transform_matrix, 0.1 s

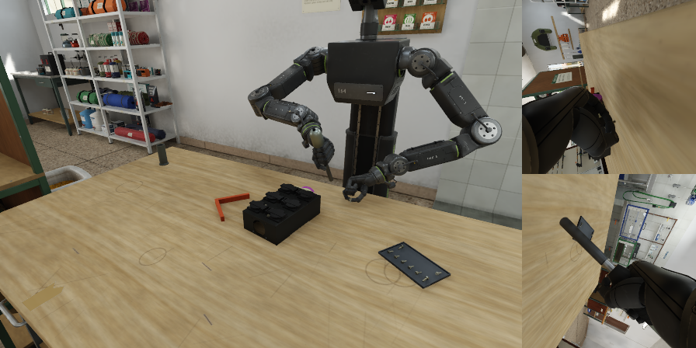R 592 64 213, 86 11 -50, -14 99 -2, 0, tips 31 55 85, 16 28 62, 5 26 63, -7 23 60, -18 23 59. L 409 105 22, 78 -6 -63, 8 100 -1, 0, tips 15 -34 89, 16 -45 91, 6 -36 57, -8 -35 50, -18 -34 45. Base. Camera 1338 426 577, -72 -55 -42, -59 81 -5
right matrix: -0.495 -0.136 0.858 0.592 -0.083 0.991 0.110 0.064 -0.865 -0.017 -0.501 0.213; gripper: 0.000; thumb: 0.031 0.055 0.085; index: 0.016 0.028 0.062; middle: 0.005 0.026 0.063; ring: -0.007 0.023 0.060; little: -0.018 0.023 0.059
left matrix: -0.626 0.075 0.776 0.409 0.042 0.997 -0.063 0.105 -0.779 -0.007 -0.627 0.022; gripper: 0.000; thumb: 0.015 -0.034 0.089; index: 0.016 -0.045 0.091; middle: 0.006 -0.036 0.057; ring: -0.008 -0.035 0.050; little: -0.018 -0.034 0.045
base: 0.000 0.000 0.000

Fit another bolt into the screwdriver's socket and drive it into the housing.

right matrix: -0.556 -0.197 0.807 0.566 -0.101 0.980 0.170 0.084 -0.825 0.013 -0.565 0.187; thumb: 0.028 0.058 0.083; index: 0.018 0.037 0.045; middle: 0.004 0.038 0.047; ring: -0.008 0.036 0.042; little: -0.018 0.033 0.039
left matrix: -0.536 -0.011 0.844 0.409 -0.009 1.000 0.008 0.103 -0.844 -0.004 -0.536 0.014; thumb: 0.014 -0.035 0.089; index: 0.016 -0.043 0.089; middle: 0.005 -0.036 0.057; little: -0.017 -0.034 0.045
